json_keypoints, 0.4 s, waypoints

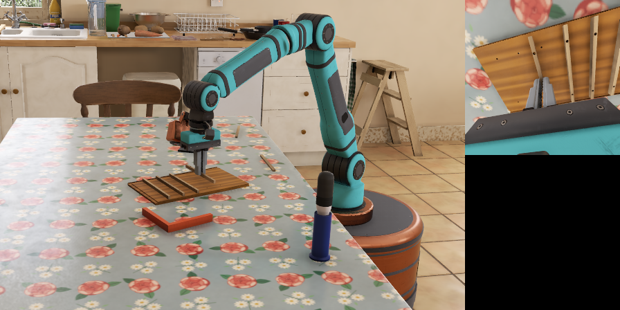R 849 69 801, 0 0 -100, 99 -15 0, 5. Base. Camera 1953 1412 1395, -65 -70 -30, -74 67 3
{"arm": {"points": [849.7, 68.7, 921.4, 836.8, 71.0, 801.5, 861.8, 67.2, 801.4]}, "base": [0.0, 0.0, 0.000]}

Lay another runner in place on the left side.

{"arm": {"points": [863.1, 72.8, 904.0, 849.9, 75.0, 784.0, 875.5, 71.4, 783.9]}, "base": [-0.1, -0.1, 0.000]}
